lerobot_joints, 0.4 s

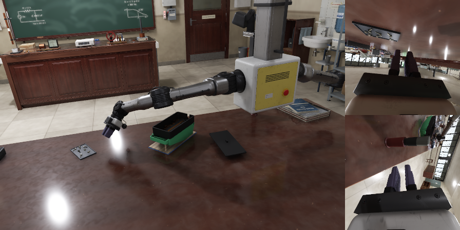R joints -25 72 22 133 131 -74 -161, 276 -289 181, -17 85 -50, -9 49 87, 15. L joints 84 97 -107 72 50 -72 -75, 236 889 93, -27 67 -69, -92 -39 -2, 14. Torso joints 239. Base. Camera -1137 987 779, 86 -32 -41, -37 -93 -6
{"right_j1.pos": -25.1, "right_j2.pos": 71.7, "right_j3.pos": 22.1, "right_j4.pos": 132.9, "right_j5.pos": 130.9, "right_j6.pos": -74.5, "right_j7.pos": -160.6, "right_grip.pos": 16, "left_j1.pos": 83.6, "left_j2.pos": 96.7, "left_j3.pos": -107.0, "left_j4.pos": 71.8, "left_j5.pos": 49.9, "left_j6.pos": -72.3, "left_j7.pos": -74.9, "left_grip.pos": 15, "t1.pos": 239.1, "forward.pos": 0.0, "left.pos": 0.0, "turn_left.pos": 0.0}

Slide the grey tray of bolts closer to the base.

{"right_j1.pos": -25.3, "right_j2.pos": 71.7, "right_j3.pos": 21.9, "right_j4.pos": 132.8, "right_j5.pos": 130.7, "right_j6.pos": -74.4, "right_j7.pos": -161.0, "right_grip.pos": 16, "left_j1.pos": 78.1, "left_j2.pos": 89.9, "left_j3.pos": -111.7, "left_j4.pos": 52.4, "left_j5.pos": 56.6, "left_j6.pos": -56.5, "left_j7.pos": -83.4, "left_grip.pos": 15, "t1.pos": 242.4, "forward.pos": 0.0, "left.pos": -0.1, "turn_left.pos": 0.0}
